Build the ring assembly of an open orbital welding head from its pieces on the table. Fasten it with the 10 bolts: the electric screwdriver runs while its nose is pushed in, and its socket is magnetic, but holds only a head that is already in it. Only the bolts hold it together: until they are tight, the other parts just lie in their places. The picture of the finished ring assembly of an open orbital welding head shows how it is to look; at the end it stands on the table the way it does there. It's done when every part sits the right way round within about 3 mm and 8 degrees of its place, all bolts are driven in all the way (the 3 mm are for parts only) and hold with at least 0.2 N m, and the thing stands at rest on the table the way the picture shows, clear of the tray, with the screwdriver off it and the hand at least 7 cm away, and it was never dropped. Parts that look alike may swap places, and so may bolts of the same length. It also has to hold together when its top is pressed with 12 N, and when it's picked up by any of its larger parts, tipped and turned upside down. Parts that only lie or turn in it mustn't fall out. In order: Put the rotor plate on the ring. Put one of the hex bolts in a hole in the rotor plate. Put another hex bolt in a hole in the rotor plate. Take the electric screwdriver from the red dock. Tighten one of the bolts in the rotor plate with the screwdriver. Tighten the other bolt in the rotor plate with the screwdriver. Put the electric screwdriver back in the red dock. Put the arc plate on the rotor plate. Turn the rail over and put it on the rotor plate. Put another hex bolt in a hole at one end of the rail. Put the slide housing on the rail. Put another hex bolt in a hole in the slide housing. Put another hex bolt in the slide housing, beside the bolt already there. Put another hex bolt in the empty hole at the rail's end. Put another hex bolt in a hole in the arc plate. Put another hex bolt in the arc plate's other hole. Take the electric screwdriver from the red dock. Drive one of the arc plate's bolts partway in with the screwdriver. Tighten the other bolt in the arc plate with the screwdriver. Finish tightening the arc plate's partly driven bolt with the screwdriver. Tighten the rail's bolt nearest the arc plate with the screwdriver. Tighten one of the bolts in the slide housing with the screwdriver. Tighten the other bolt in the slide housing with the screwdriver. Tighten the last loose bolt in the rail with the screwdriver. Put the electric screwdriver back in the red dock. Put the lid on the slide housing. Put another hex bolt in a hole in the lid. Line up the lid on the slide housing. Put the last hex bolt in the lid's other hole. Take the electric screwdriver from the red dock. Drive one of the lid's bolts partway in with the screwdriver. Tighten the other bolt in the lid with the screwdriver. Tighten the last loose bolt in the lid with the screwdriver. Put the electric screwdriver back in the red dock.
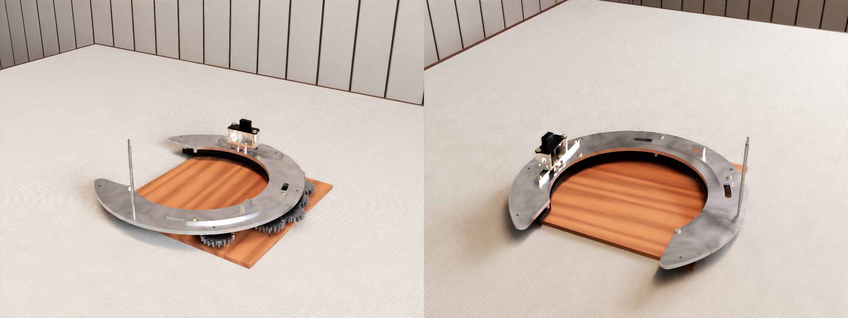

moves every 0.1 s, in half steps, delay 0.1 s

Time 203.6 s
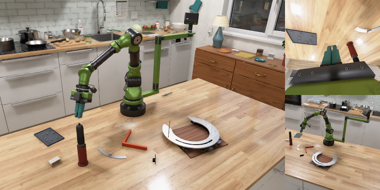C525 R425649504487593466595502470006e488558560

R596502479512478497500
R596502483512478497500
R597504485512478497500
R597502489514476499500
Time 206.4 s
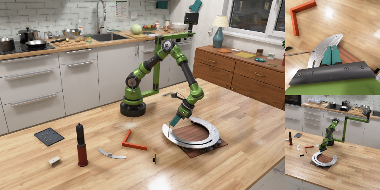C525 R544670524451587505525508596006e540574575

R504520500500498500500
R500510500
hold
hold
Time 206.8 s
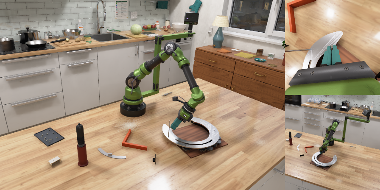C525 R545674524450586504523508597006e542577575

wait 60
R502504500
R502508502
R502508502
hold
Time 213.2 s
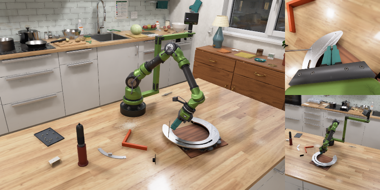C525 R545674524450586504523508597006e543577575

R502504500
hold
hold
R500504502
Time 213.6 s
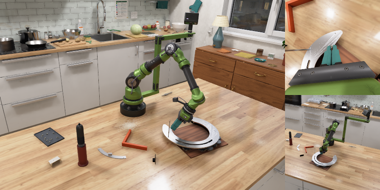C525 R546675524450586504523509597006e543577574

hold
R498504502
hold
R498504500
hold
hold
R500506500
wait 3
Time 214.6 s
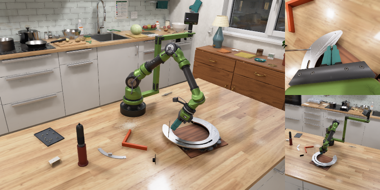C525 R545675524450586504523508597006e543578574

R498506500
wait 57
R498504500
R498500500
R498498500
hold
hold
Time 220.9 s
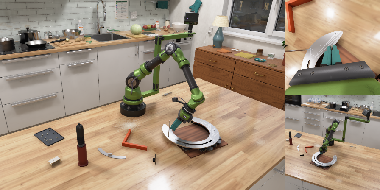C525 R545675524450587504523508597006e543577574

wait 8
R502500500
hold
R502502500
hold
R500502502
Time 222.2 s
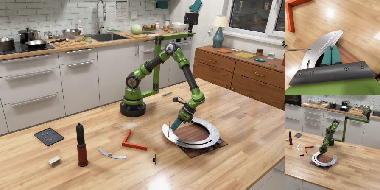C525 R546675524450586504523508597006e543577574

R498502502
R496502500
hold
R498502498
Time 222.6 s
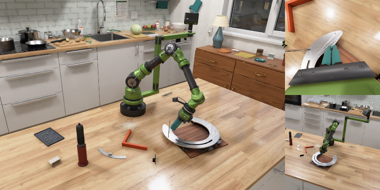C525 R545675524450586504523508597006e543577575

hold
R502502500
hold
R502500502
hold
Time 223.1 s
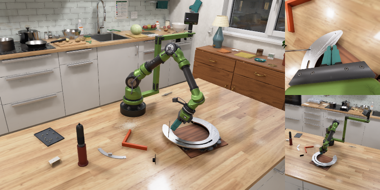C525 R545676524450586504523508597006e543577574

R500500502
R498500500
R498502498
R500502498
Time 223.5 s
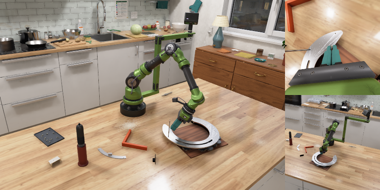C525 R545676525450587504523508597006e543577574

hold
R502500500
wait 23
R500502500
hold
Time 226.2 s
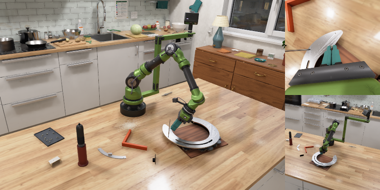C525 R545676524450586504523508597006e543578574

R500502498
R498502498
hold
hold
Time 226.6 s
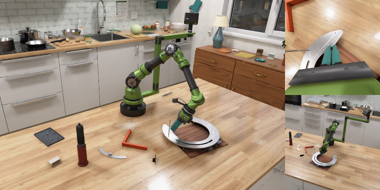C525 R545676524450587504523508597006e543578574

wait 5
R500500500500500500514
R500500500500500500504
hold
hold
hold
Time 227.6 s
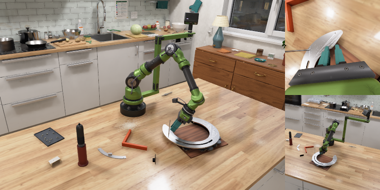C525 R545676524450587504523508597020e543578574

hold
hold
hold
hold
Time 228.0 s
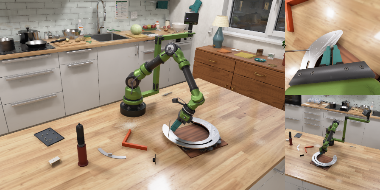C525 R545676524450587504523508597010e543578574

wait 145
R502492500
R502480500500502500500
R498468498498514496500
R490460497497528492505e478478500
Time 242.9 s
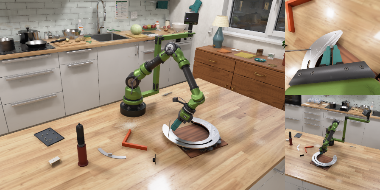C525 R546674524450587505524508597010e543577574

R482458497497540488500
R478464498495548486500
R472468496493552485500
R470472494491552487497
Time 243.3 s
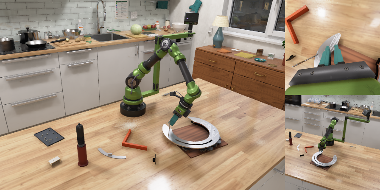C525 R542666524461591514551508586015e536571574

R465478489491550487500
R459482483489550489500e470480502
R454486478487550491507
R450490476487548491500
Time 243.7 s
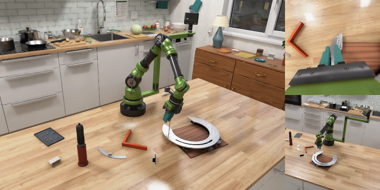C525 R534660521477595519581507559015e528565574

R444490474487548491500
R440492469486546495500
R436494467486546497500
R433496465484546497500e489496493
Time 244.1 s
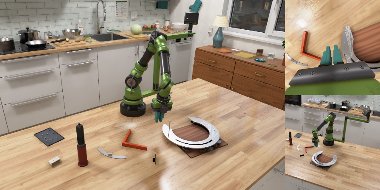C525 R522658516490598515597506525012e521562573

R431498461484544499500
R431500461486542499500
R429500462486542501500
R429500464486542503500
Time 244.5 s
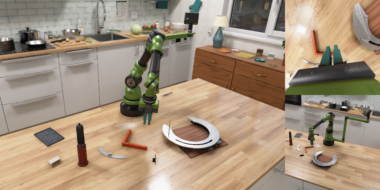C525 R507658508495600506599505490012e519561570

R424500468486542503500
R420502474486544505500
R419502478485542507500e508512477
R419500482485542507500
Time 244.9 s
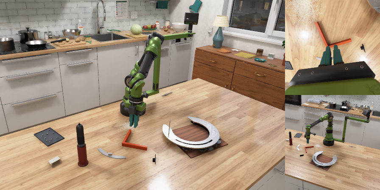C525 R490658501493600497590505457012e518563565

R419500486487542507500
R417500490489540509500
R416498492489540509500
R416498494489540509500
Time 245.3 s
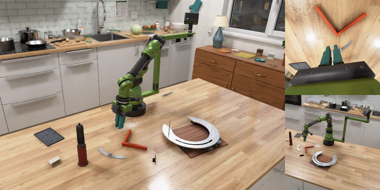C525 R472658498486599491572504430012e519566559

R416498501491538511500
R415500507493538511500
R413500513493538511500e499528458
R410500517493538511500
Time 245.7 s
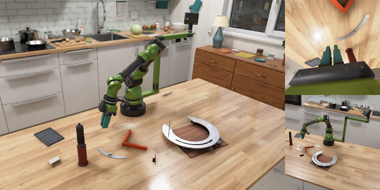C525 R453658498475596490547503412012e519570551

R412500519495536512500
R412498521497536512500
R412498521497536514500
R414500521497536514500
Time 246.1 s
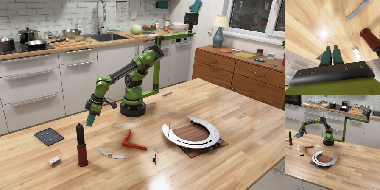C525 R433658503465594496520503402012e516576541

R414502521499536512500
R416504522499538512500
R416506520501538514500
R414506517501540516500
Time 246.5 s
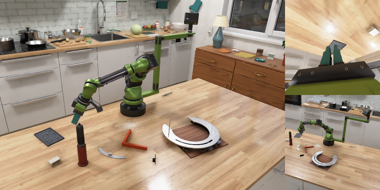C525 R414658508456590506491502400012e509585530

R418506518503542514500
R423510516505542514500
R429514515505544514500
R435518513507546515500
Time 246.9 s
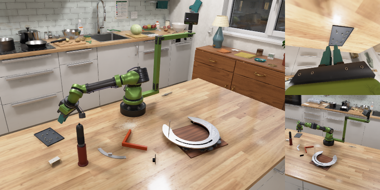C525 R396660512451584523460502409012e497599518

R443522510509546515500
R451528508509548513500
R460532505509548513500
R468532502511546511500
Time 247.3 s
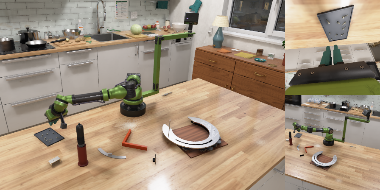C525 R383665514456577546429501430012e481616513

R476532498511542509500
R480530498511538507500
R484528501510532505500
R488526501506524502500
